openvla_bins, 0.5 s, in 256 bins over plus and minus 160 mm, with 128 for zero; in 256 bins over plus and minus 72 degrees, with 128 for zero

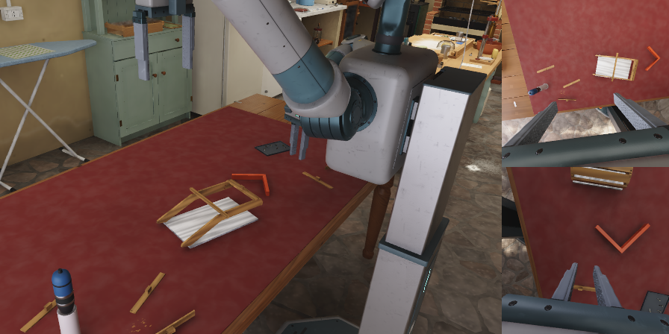R 170 -48 1596, -6 89 46, -63 -39 67, 36. L -190 -224 997, -6 89 46, 56 -35 75, 128. Camera 1594, 6 -89 -46

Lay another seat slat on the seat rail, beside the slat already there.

181 152 189 128 128 128 75 128 128 128 128 128 128 255
